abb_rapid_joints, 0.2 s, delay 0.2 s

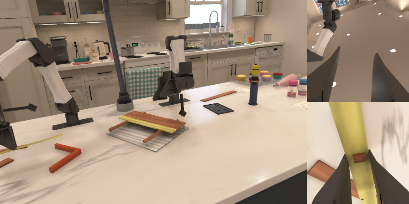R joints -46 18 97 52 70 38, 372 -504 79, 39 9 -92, 91 12 39, 31. L joints 19 12 138 -68 30 -19, 418 29 169, 19 -98 8, 87 20 45, 51. Camera 1169 -317 412, -88 38 -30, 41 91 -7
T_ROB_R: MoveAbsJ [-46.1,17.9,97.3,52.2,70.3,38.4], vmax, fine, tool0;
T_ROB_R: g_MoveTo 30.7;
T_ROB_L: MoveAbsJ [18.9,11.8,137.6,-68.3,30.1,-19.3], vmax, fine, tool0;
T_ROB_L: g_MoveTo 50.6;

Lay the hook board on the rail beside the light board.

T_ROB_R: MoveAbsJ [-36.5,17.9,97.3,48.5,64.3,47.3], vmax, fine, tool0;
T_ROB_R: g_MoveTo 20.7;
